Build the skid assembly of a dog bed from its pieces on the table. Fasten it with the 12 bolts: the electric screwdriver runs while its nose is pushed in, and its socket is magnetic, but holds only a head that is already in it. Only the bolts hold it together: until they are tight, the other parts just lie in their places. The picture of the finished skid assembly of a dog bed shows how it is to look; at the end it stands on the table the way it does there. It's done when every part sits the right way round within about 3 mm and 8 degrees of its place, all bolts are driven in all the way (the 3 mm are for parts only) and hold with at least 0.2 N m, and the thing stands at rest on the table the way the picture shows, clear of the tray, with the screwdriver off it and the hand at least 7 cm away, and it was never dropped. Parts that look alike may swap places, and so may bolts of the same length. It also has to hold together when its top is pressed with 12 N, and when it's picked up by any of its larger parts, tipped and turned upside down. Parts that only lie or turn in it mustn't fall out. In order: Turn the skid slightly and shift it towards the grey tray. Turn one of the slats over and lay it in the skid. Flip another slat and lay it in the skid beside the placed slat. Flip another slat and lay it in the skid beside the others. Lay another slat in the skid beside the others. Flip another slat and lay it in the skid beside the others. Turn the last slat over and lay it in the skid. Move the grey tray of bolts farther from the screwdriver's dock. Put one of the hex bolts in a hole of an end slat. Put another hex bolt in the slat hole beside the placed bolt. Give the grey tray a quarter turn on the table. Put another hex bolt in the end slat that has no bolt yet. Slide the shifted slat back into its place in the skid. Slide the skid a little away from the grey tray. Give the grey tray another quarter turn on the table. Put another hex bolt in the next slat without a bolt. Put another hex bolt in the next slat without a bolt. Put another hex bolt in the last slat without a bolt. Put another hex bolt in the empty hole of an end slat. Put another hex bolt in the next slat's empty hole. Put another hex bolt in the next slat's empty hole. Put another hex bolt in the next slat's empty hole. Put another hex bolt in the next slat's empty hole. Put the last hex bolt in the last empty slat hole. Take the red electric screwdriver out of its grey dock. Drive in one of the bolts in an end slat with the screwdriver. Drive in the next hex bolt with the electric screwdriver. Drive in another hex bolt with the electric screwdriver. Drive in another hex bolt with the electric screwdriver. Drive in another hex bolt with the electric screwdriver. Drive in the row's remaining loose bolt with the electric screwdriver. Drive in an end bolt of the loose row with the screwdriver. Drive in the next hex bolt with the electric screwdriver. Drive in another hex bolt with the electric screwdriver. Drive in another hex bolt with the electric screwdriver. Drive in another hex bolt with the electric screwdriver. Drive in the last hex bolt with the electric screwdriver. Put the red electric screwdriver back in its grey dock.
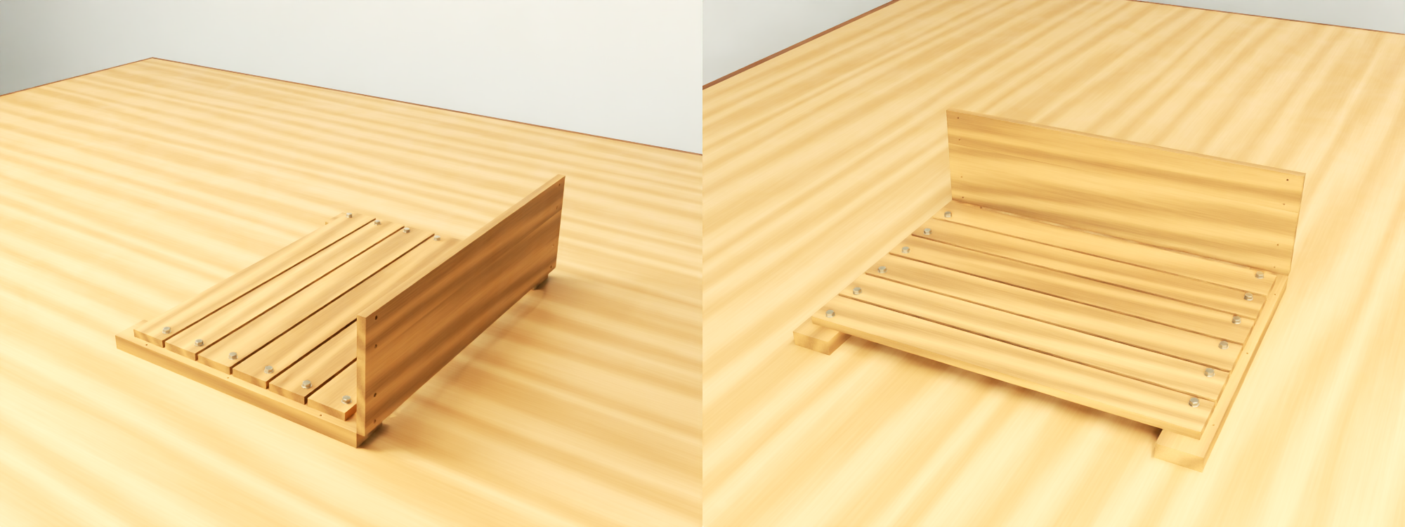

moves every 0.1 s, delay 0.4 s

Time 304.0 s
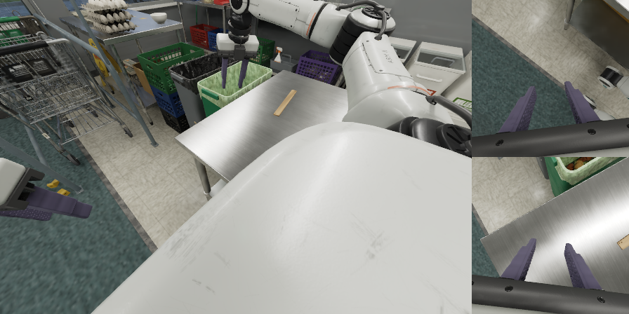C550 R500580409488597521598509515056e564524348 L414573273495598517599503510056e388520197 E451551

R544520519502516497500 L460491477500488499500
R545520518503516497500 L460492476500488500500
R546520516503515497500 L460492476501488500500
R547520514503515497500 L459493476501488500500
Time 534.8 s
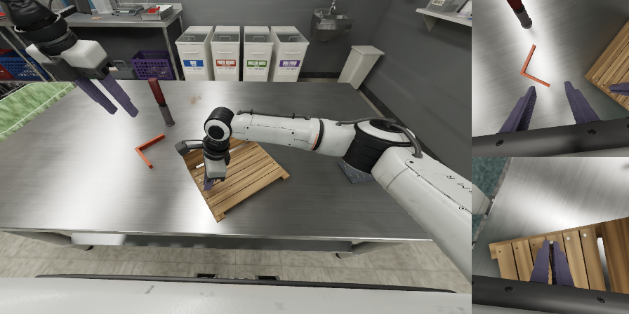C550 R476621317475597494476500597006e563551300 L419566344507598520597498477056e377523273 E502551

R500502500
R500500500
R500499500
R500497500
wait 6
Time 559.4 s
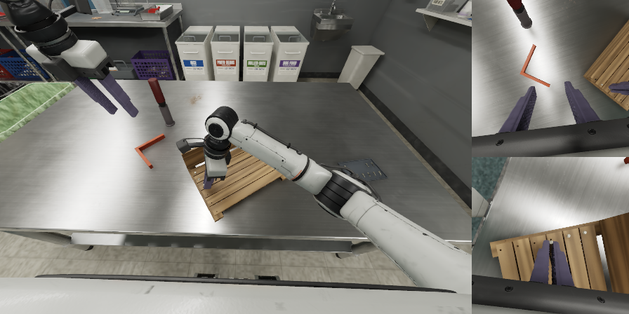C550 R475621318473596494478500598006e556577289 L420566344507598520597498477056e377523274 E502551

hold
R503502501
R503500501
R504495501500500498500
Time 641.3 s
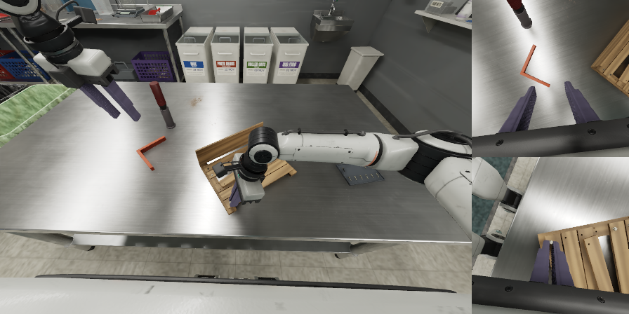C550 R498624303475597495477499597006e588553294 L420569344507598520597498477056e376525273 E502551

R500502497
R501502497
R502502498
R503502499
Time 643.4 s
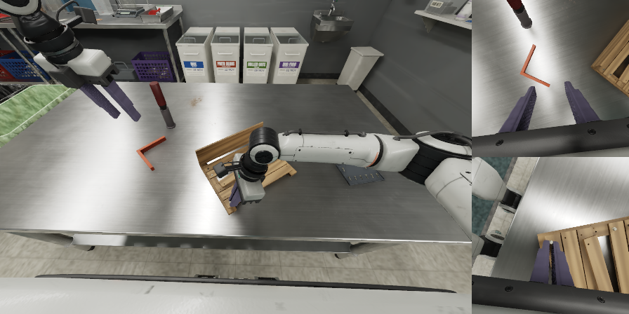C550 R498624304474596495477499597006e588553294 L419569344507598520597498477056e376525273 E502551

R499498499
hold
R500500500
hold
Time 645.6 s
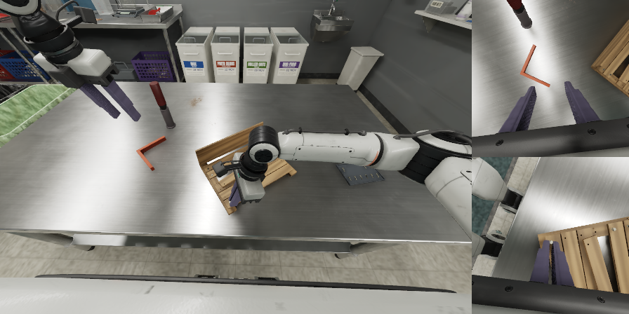C550 R498623303474597495477499597006e588553294 L420569344507598520597498477056e376525273 E502551

hold
R499501501
R498501500
R499501499
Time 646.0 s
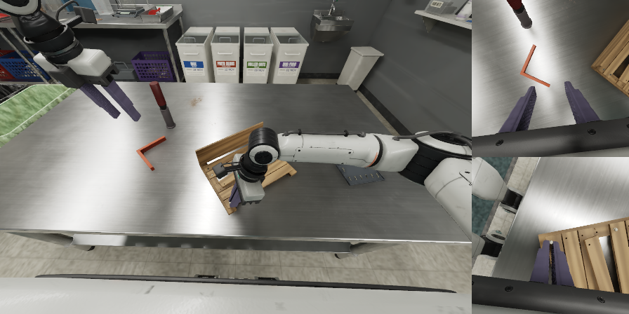C550 R498624303474597495477499597006e588553294 L420569344507598520597498477056e376525273 E502551

R499501498
R501501498
hold
R502501500
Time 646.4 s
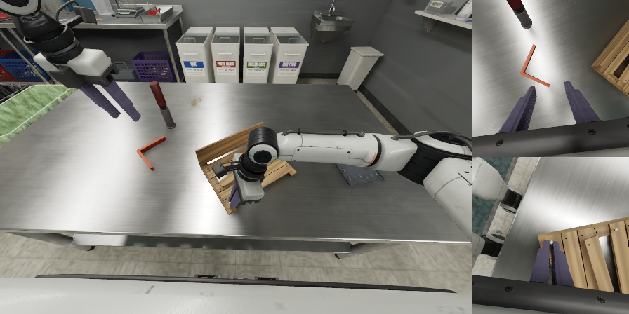C550 R498624303475597495477499597006e587553294 L419569344507598520597498477056e376525273 E502551

hold
R501501501
R500500502
R500500502
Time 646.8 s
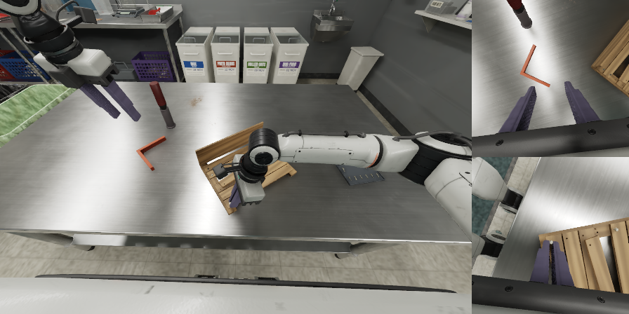C550 R498624303474597495477499597006e588553294 L420569344507598520597498477056e376525273 E502551

R499501501
R499502500
hold
hold
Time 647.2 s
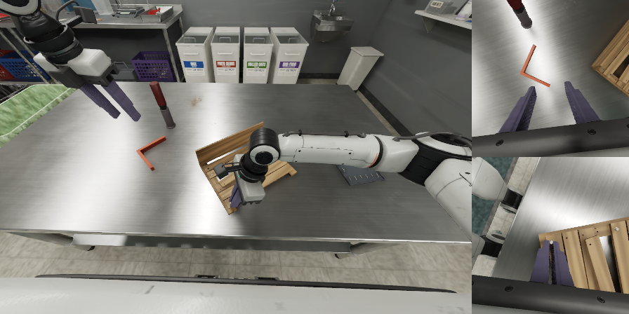C550 R498624303474597494477500597006e588554294 L420569344507598520597498477056e376525273 E502551

R500500500
hold
hold
hold
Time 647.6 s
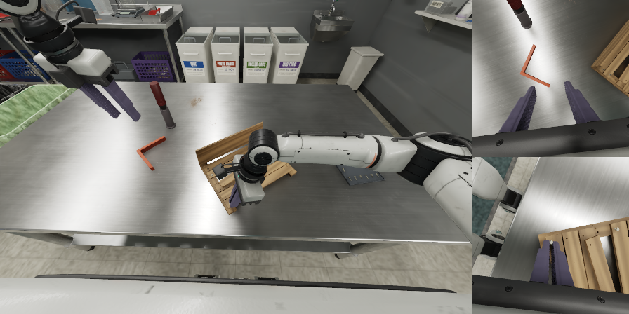C550 R498625303475597495477499597006e588554294 L420569344507598520597498477056e376525273 E502551

hold
hold
hold
hold
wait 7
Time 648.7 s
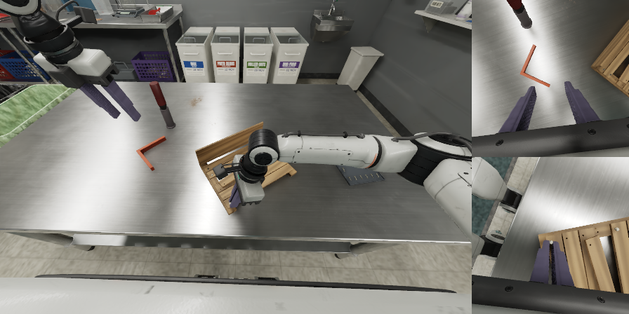C550 R498625303474597495477499597006e588554294 L420569344507598520597498477056e376525273 E502551

hold
hold
hold
hold
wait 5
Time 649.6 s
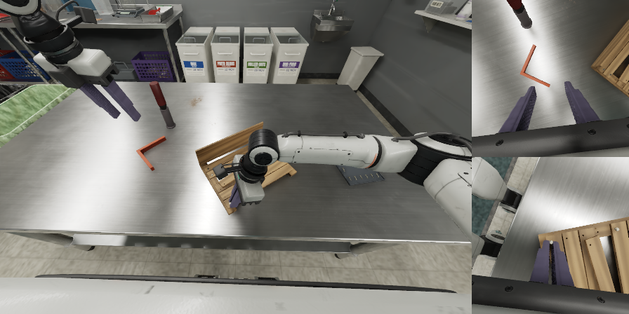C550 R498625303474597495477499597006e588554294 L420569344507598520597498477056e376525273 E502551

hold
hold
hold
hold
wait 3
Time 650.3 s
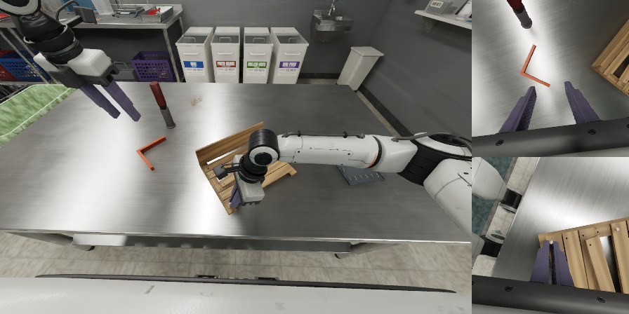C550 R498625303474597495477499597006e588554294 L420569344507598520597498477056e376525273 E502551

hold
hold
hold
hold
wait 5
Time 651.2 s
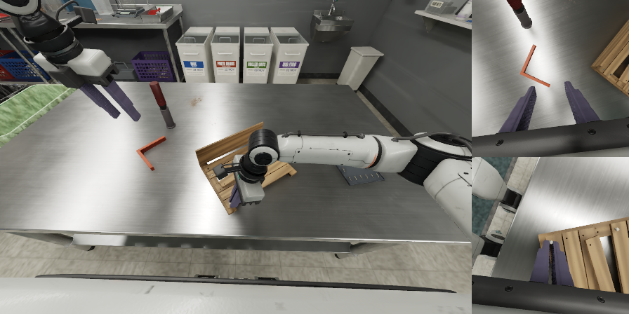C550 R498625303474597495477499597006e588554294 L420569344507598520597498477056e376525273 E502551

hold
hold
hold
hold
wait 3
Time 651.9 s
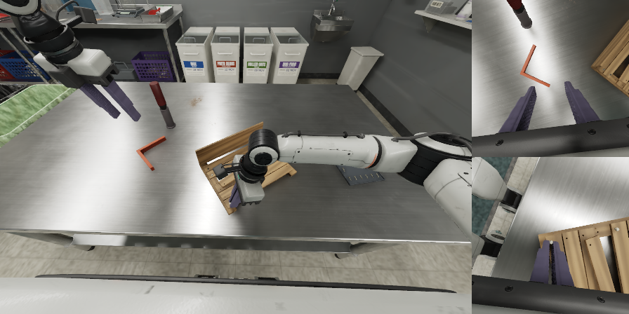C550 R498625303474597495477499597006e588554294 L420569344507598520597498477056e376525273 E502551

hold
hold
hold
hold
R500500500500500500515
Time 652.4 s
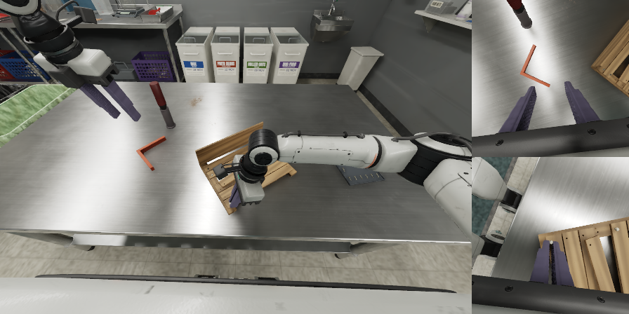C550 R498625303474597495477499597006e588554294 L420569344507598520597498477056e376525273 E502551

R500500500500500500505
hold
hold
hold
hold
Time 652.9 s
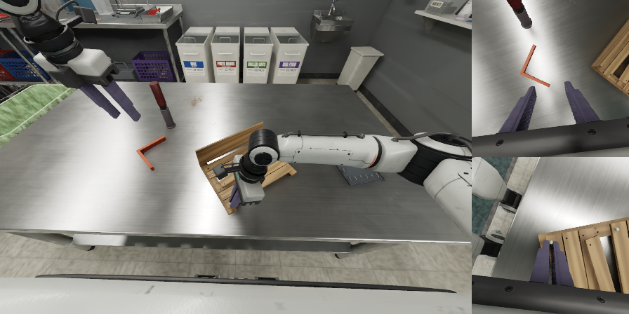C550 R498625303474597495477499597016e588554294 L420569344507598520597498477056e376525273 E502551

hold
R500497500
R500493501
R500488505
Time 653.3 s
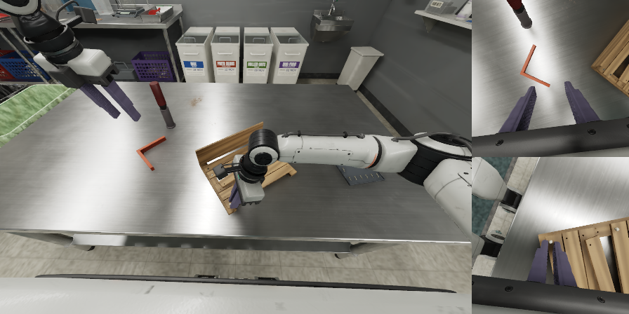C550 R498625303474597495477499597011e588554294 L420569344507598520597498477056e376525273 E502551

R500484511
R500483519e497487504
R500484526
R500486528500503500500
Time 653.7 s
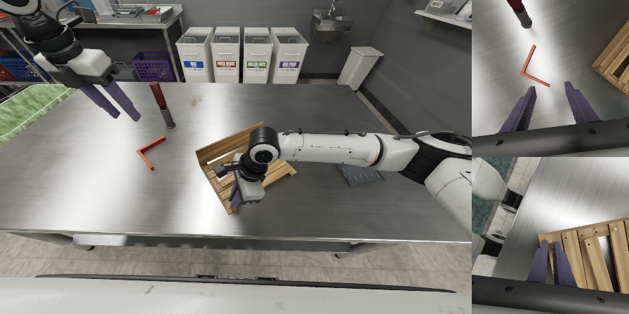C550 R498622304474597495477499597011e588552294 L420569344507598520597498477056e376525273 E502551

R501490527499506499533
R501493522499512498500
R500496516499518497500
R500499511498523497500
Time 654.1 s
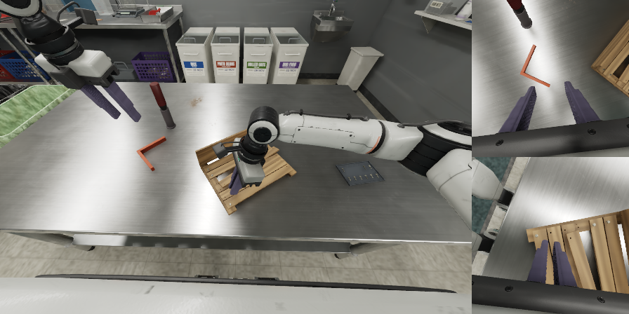C550 R498615314474597495479499598011e586548296 L420570344507598520597498477056e376525273 E502551

R501500508498526497500
R501501507498528496500e494495503
R501501507497530496500
R501500507497533496500
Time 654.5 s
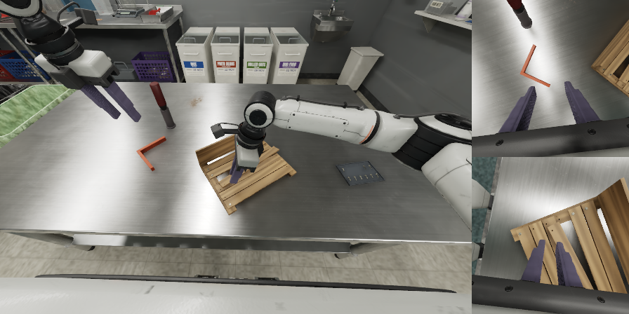C550 R498613322477597499505503600043e583547297 L419570344507598520597498477056e376525273 E502551

R502500507497534495500
R502501507497535495500
R501501506497536495500
R502500506497536495500e486496504
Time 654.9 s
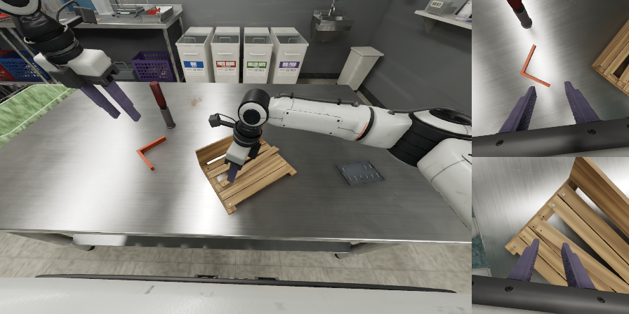C550 R499613324484599504549505587044e580545298 L420569344507598520597498477056e376525273 E502551

R502500506497536495500
R502500506496536495500
R502500506496536496500
R502501505497536496500
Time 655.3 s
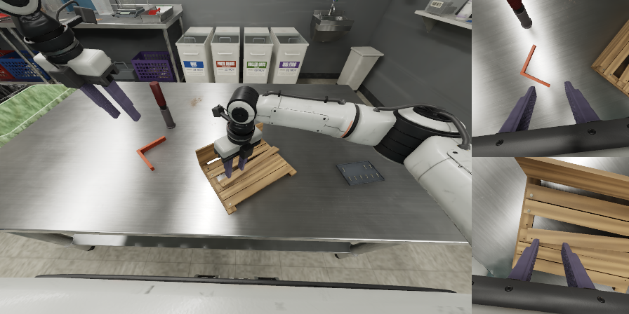C550 R499612327494600505588503548044e573543300 L420569344507598520597498477056e376525273 E502551

R501500505497535495500e485498501
R501500505497533495500
R500500505498531496500
R500501505498529496500
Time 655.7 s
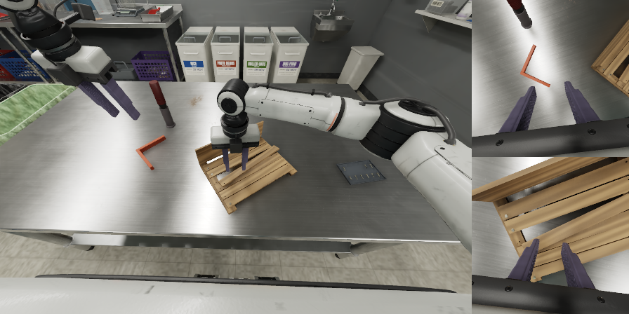C550 R500612329503600500600497494044e567543301 L420568344507598520597498477056e376525273 E502551

R500500505498528496500
R500500505498524497500
R500500504498520498500e492497500
R501500503499515498500
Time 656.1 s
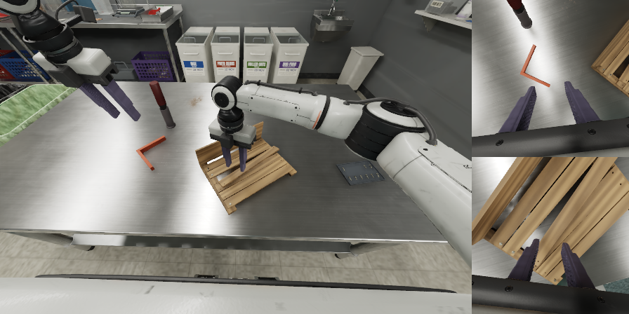C550 R499613331508599493585489448044e560544301 L419569344507598520597498477056e376525273 E502551

R500500502500509499500
R500501501500504499500
R500500501
R500500501500500500500
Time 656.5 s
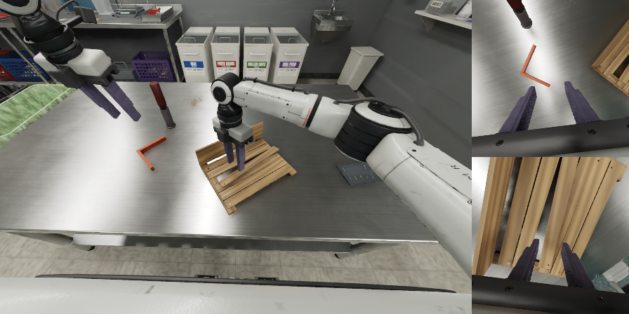C550 R499614333509599487564484425044e557544301 L420570344507598520597498477056e376525273 E502551

hold
R500500500
hold
hold
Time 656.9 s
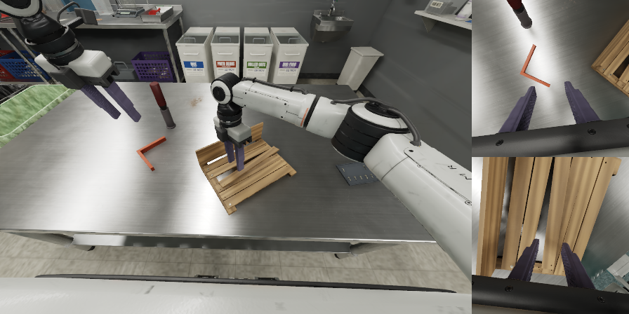C550 R499614334509599486561484422044e556544301 L419570344507598520597498477056e376525273 E502551

hold
hold
hold
hold
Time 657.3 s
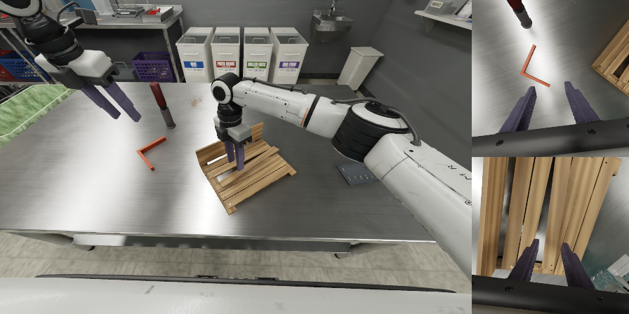C550 R499614334509599486561484422044e556544301 L419570344507598520597498477056e376525273 E502551

hold
hold
hold
hold
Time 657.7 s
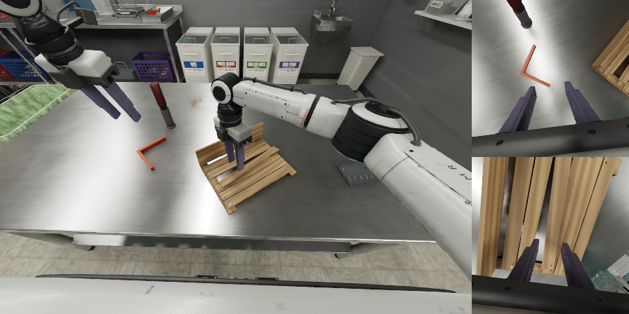C550 R499614334509599486561484422044e556544301 L420570344507598520597498477056e376525273 E502551

hold
hold
hold
hold
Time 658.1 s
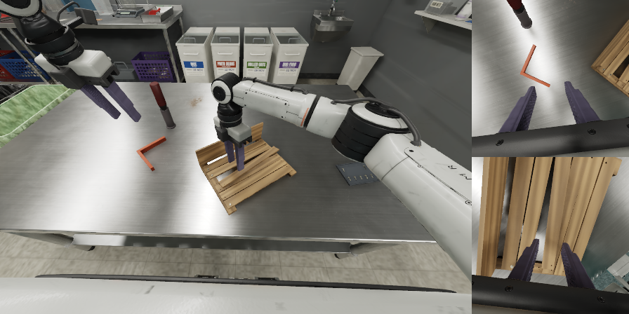C550 R499614334509599486561484422044e556544301 L420570344507598520597498477056e376525273 E502551

hold
hold
hold
hold
